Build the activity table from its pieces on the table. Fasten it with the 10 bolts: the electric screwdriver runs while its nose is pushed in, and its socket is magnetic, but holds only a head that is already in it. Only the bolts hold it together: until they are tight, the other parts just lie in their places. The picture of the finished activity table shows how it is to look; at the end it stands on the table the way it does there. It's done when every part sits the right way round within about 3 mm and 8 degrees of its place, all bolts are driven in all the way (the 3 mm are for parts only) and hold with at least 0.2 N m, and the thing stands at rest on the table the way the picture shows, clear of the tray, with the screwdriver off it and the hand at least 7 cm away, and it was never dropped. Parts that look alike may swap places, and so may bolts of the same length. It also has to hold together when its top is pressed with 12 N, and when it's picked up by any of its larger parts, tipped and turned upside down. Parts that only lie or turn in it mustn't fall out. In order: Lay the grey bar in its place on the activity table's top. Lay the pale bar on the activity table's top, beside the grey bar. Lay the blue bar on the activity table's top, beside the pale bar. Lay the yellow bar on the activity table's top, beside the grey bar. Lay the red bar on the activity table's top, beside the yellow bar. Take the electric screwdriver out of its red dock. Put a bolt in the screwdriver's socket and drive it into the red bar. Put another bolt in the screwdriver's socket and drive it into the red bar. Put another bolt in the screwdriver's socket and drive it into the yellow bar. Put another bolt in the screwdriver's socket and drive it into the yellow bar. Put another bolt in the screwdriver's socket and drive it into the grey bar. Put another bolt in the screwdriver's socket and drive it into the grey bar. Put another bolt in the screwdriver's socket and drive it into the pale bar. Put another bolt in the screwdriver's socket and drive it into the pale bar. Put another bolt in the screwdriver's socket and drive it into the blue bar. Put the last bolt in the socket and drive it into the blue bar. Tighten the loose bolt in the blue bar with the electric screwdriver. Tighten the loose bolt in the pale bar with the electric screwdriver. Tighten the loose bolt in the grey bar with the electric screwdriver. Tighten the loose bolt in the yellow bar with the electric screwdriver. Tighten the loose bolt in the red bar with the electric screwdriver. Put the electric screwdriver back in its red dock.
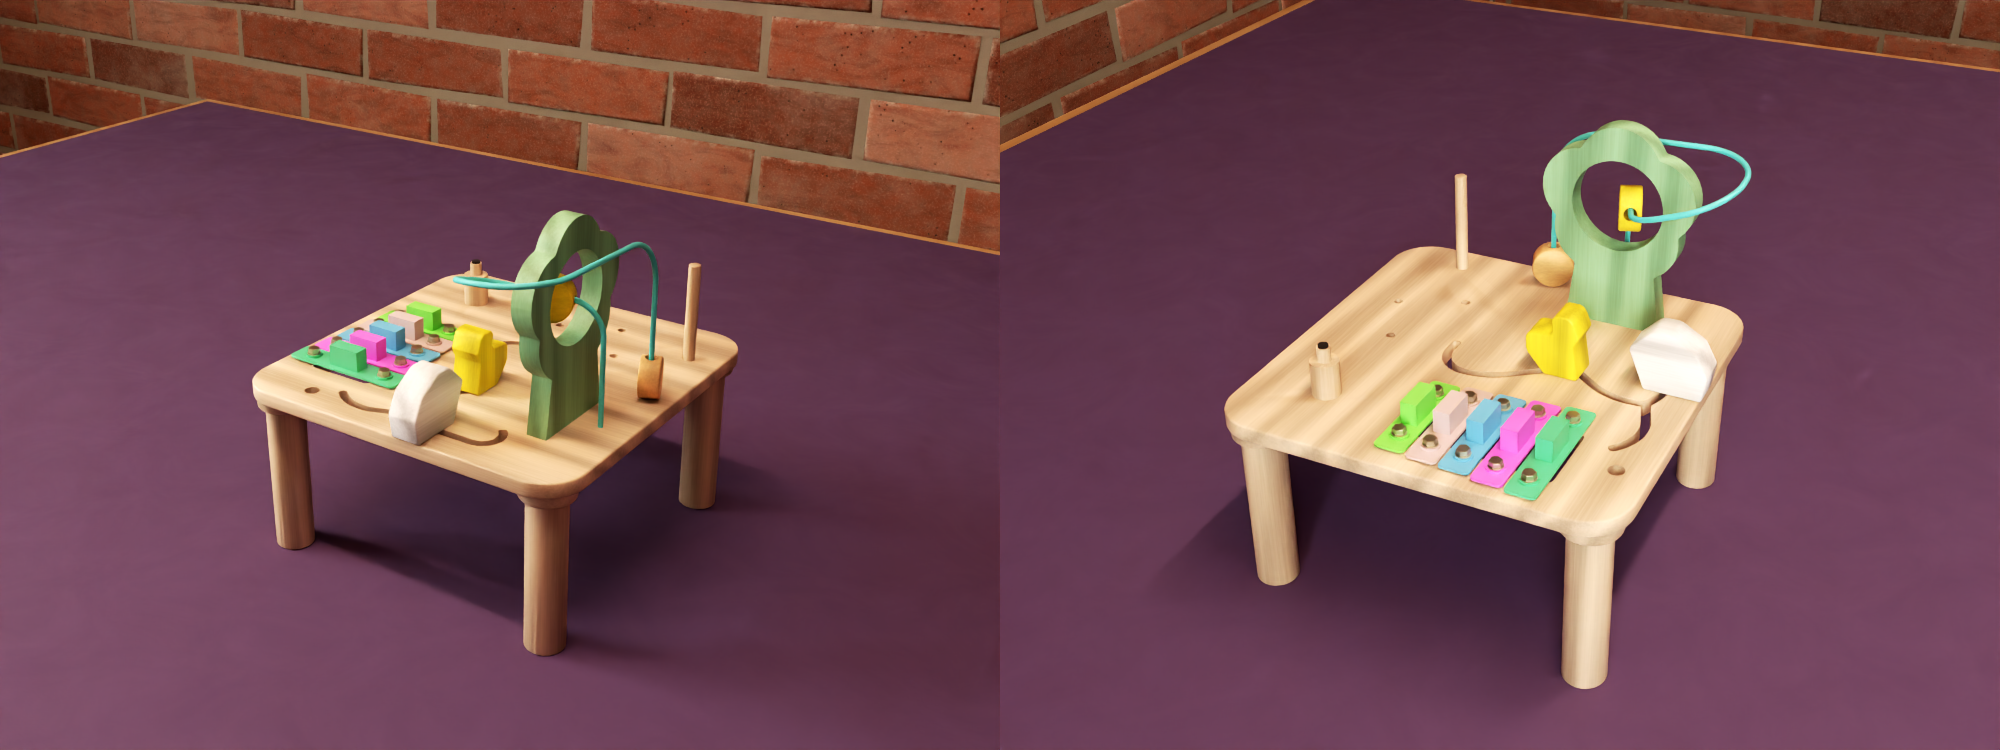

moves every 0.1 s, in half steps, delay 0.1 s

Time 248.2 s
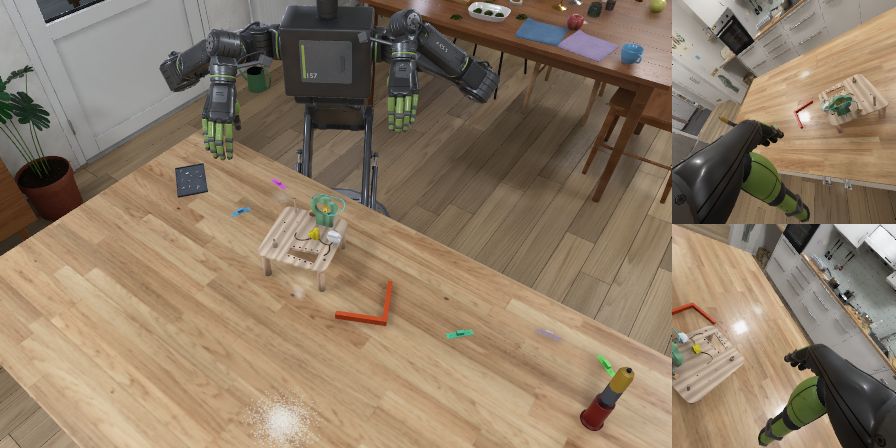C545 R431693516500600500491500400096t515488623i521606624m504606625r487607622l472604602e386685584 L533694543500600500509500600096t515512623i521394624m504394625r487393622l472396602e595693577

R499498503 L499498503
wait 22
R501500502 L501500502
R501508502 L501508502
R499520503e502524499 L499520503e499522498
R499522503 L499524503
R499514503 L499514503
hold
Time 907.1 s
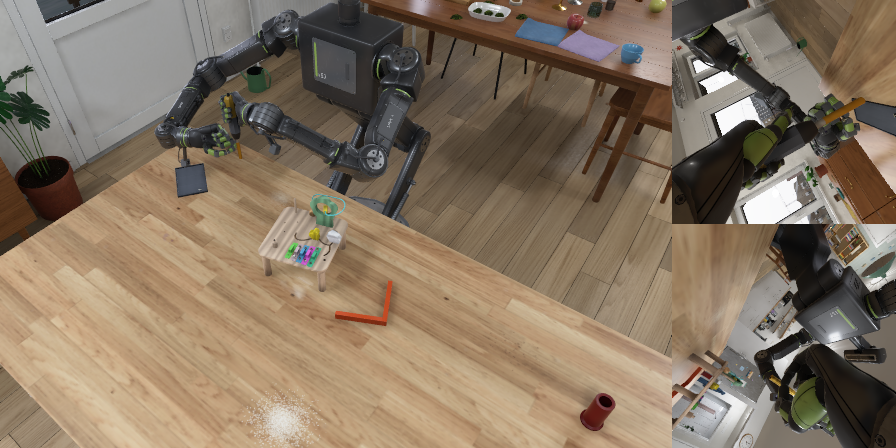C545 R414739562560492421580500561000t518540606i519553608m507544569r490541561l478540555e388726654 L410708561405530510487492401000t565404579i521470573m505472561r489473555l473466564e517724530

L502496504502500499500
hold
hold
hold
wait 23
R507502501504494503500 L504496503499506498500
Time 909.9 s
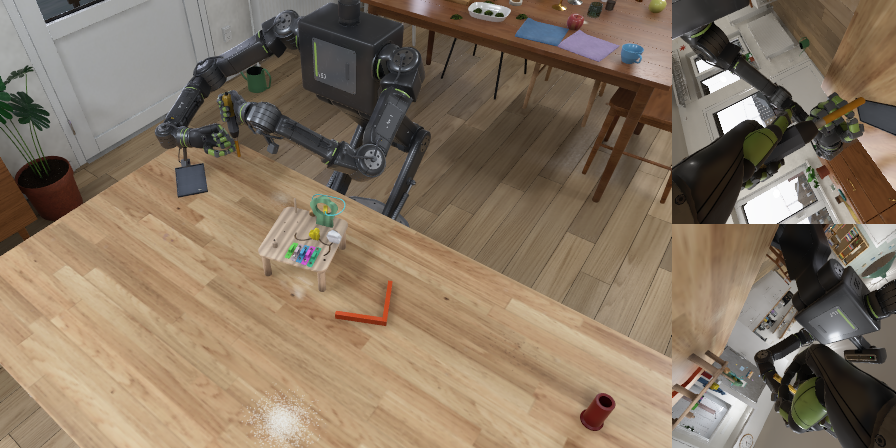C545 R414739562560492421580500561000t518540606i519553608m507544569r490541561l478540555e388726654 L409708562405530510487493401000t565404579i521470573m505472561r489473555l473466564e515725531

R513510498508490507500 L503496505499514498500
R518518495513484512500 L504496507500520500500
R520522494516480514500 L505496509500526500500
R522520495515482512500 L507494510500530500500
R522514495512486510500 L506494508500528500500
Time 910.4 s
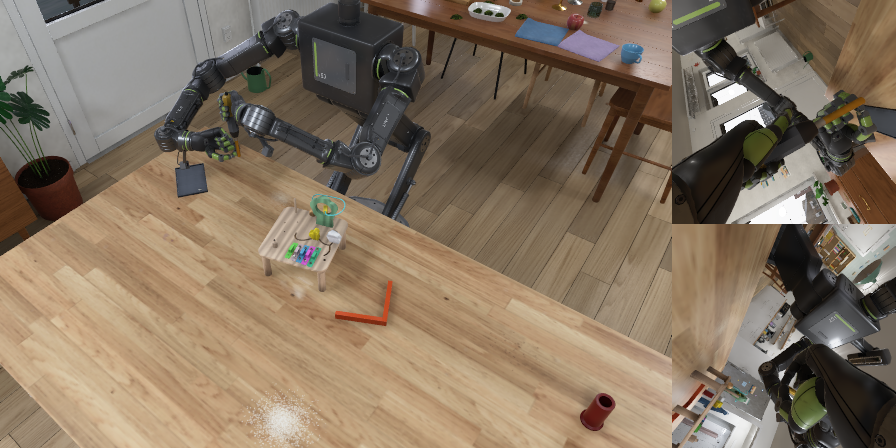C545 R417743562569503428572499569000t518540606i519553608m507544569r490541561l478540555e388725648 L409708564408530524473493404000t565404579i521470573m505472561r489473555l473466564e511723532

R524506494506492508500 L506496508500522500500
R527498495 L505496506500516500500
R521494496501498502500 L505498502499510498500
R511496499
R504498500500500500500
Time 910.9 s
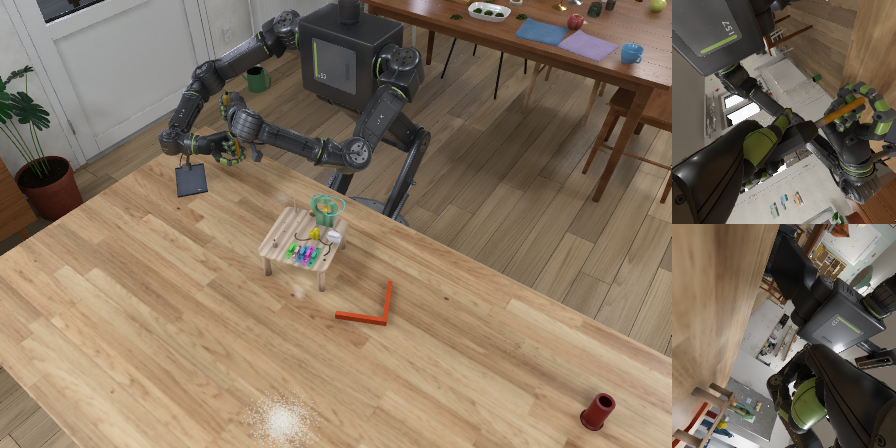C545 R423745560574511433567499574000t518540606i519553608m507544569r490541561l478540555e389724644 L410708566413529541456493410000t565404579i521470573m505472561r489473555l473466564e506721534

hold
hold
hold
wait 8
R503494501500498500500
R504488498500494500500
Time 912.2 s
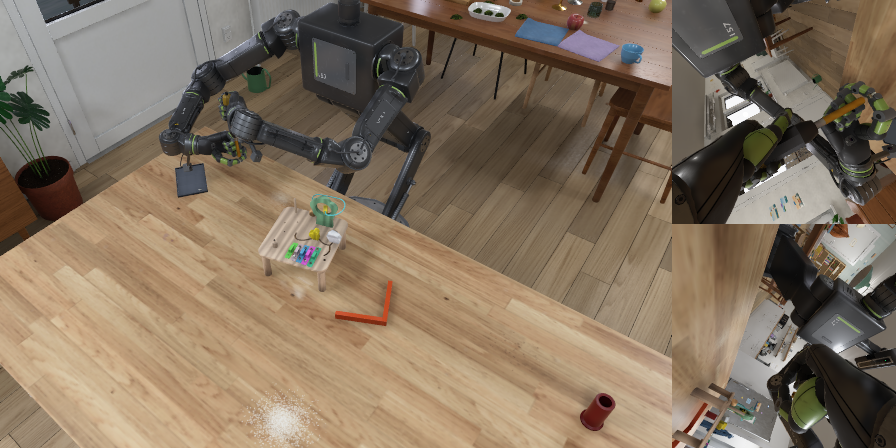C545 R423745560574511433567499574000t518540606i519553608m507544569r490541561l478540555e389724644 L410708566414530541456493411000t565404579i521470573m505472561r489473555l473466564e506720534

R504484495500490500500
R504486495
R504490498
R504492500
R503492501
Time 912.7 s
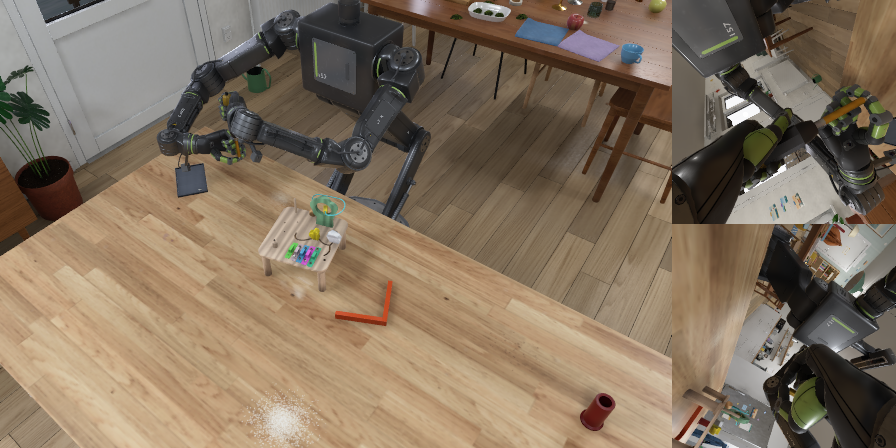C545 R424743560577511437563499577000t518540606i519553608m507544569r490541561l478540555e389723641 L410708566414530541456493411000t565404579i521470573m505472561r489473555l473466564e506720534

hold
hold
hold
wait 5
R504498503
R504500503498500501500
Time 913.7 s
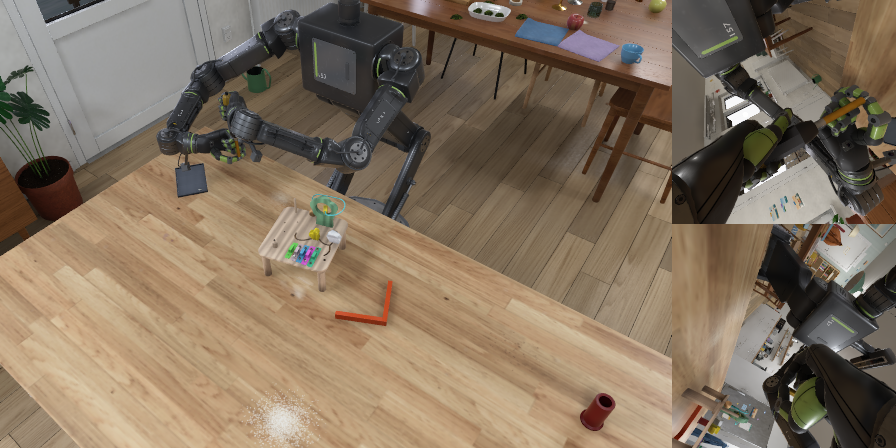C545 R423742560577511437564499577000t518540606i519553608m507544569r490541561l478540555e389723641 L410708566414530541456493411000t565404579i521470573m505472561r489473555l473466564e506720534

hold
hold
hold
R501498502
hold
hold
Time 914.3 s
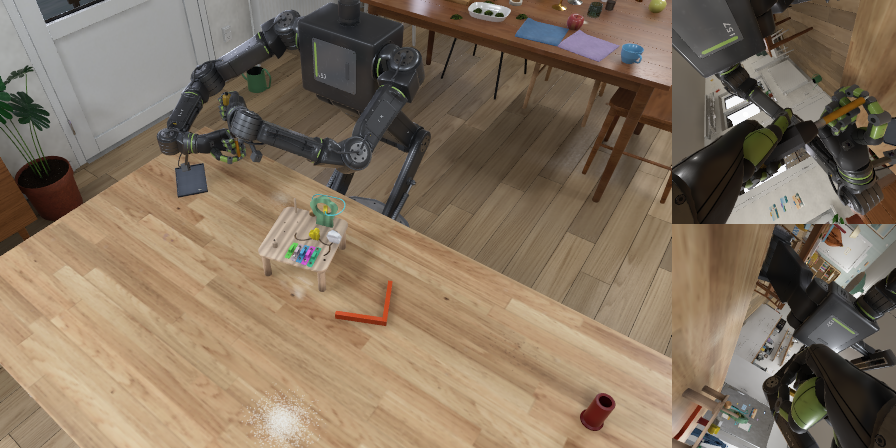C545 R423743560577511437564500577000t518540606i519553608m507544569r490541561l478540555e389723641 L410708566414530541456493411000t565404579i521470573m505472561r489473555l473466564e506721534

hold
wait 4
R505498502
hold
R505496502
hold
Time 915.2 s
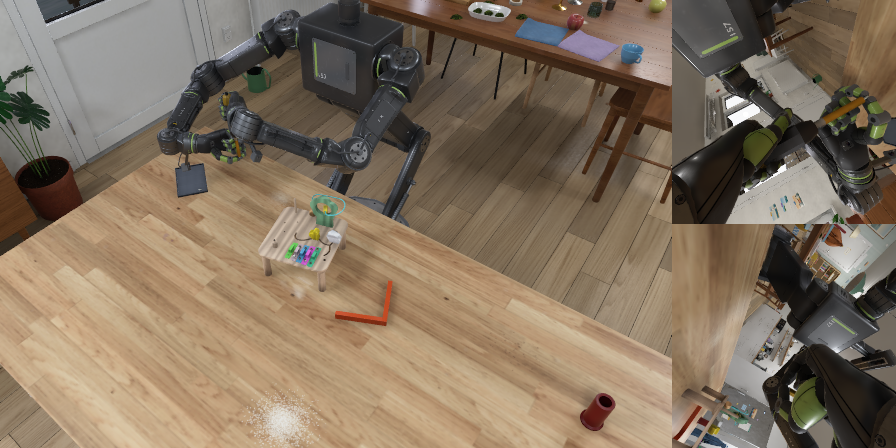C545 R424742560577511437564500577000t518540606i519553608m507544569r490541561l478540555e389723641 L410708566414530541456494411000t565404579i521470573m505472561r489473555l473466564e506721534

hold
hold
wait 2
L503496501498500501500
hold
hold
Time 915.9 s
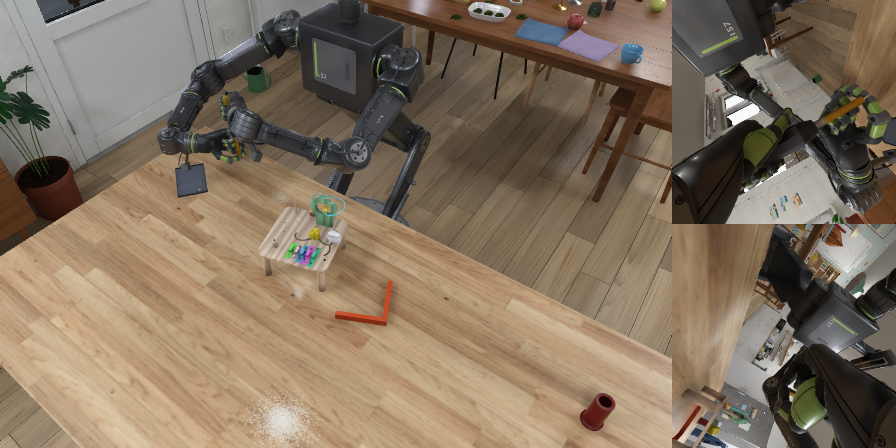C545 R424742560577511437564500577000t518540606i519553608m507544569r490541561l478540555e389723641 L410708566414530541456493411000t565404579i521470572m505472561r489473555l473466564e506720534

R503498501
hold
R502498499
hold
R503496501
hold
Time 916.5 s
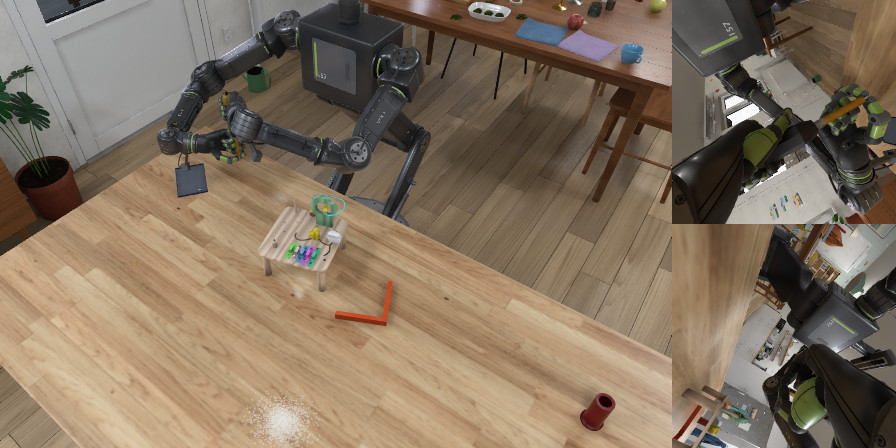C545 R424742560577511437564500577000t518540606i519553608m507544569r490541561l478540555e389723641 L410708566413530540456493411000t565404579i521470572m505472561r489473555l473466564e506720534

hold
R503496501
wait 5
R504496500
R504494500502496499500
R503494501500490500500
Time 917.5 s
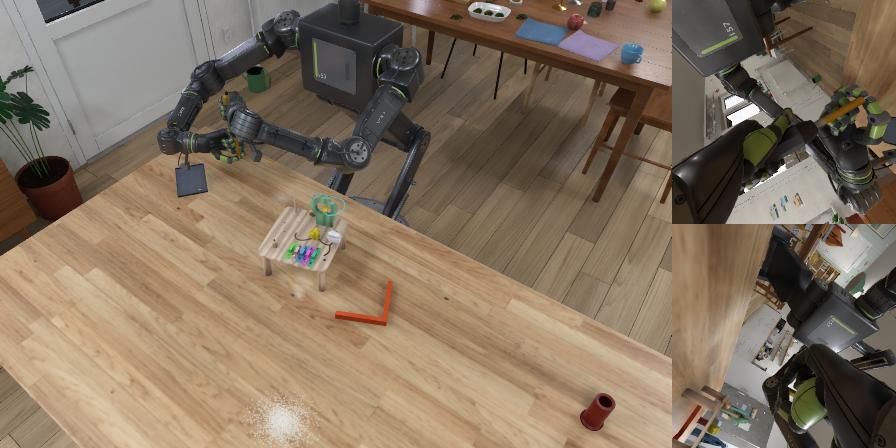C545 R424742560577511437564500577000t518540606i519553608m507544569r490541561l478540555e389723641 L410708566414530541456493411000t565404579i521470572m505472561r489473555l473466564e506720534

R501496502500492500500
R501498502500504500500
R504498503500512500500
R505498504500516500500
hold
